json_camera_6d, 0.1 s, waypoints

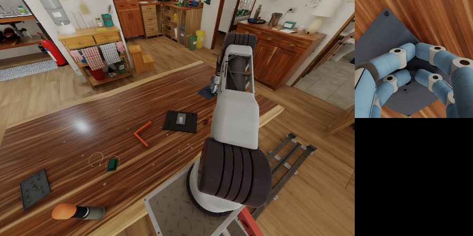R 308 -227 987, 0 64 77, 7 77 -64, 0, tips 18 -4 146, 18 8 146, -18 8 146, -18 -12 146. Base. Head -34 50. Camera 1398, 0 -64 -77
{"arm": {"position": [0.308, -0.227, 0.987], "rotation": [0.997, -0.058, 0.044, 0.073, 0.768, -0.637], "gripper": 0.000, "thumb": [0.018, -0.004, 0.146], "index": [0.018, 0.008, 0.146], "middle": [-0.018, 0.008, 0.146], "ring": [-0.018, -0.012, 0.146]}, "base": [0.000, 0.000, 0.000], "head": [-0.595, 0.873]}

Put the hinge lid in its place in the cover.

{"arm": {"position": [0.308, -0.224, 0.990], "rotation": [0.997, -0.058, 0.044, 0.073, 0.768, -0.636], "gripper": 0.000, "thumb": [0.018, 0.001, 0.144], "index": [0.018, 0.001, 0.143], "middle": [-0.018, 0.002, 0.143], "ring": [-0.018, -0.006, 0.143]}, "base": [0.000, -0.001, 0.000], "head": [-0.583, 0.873]}
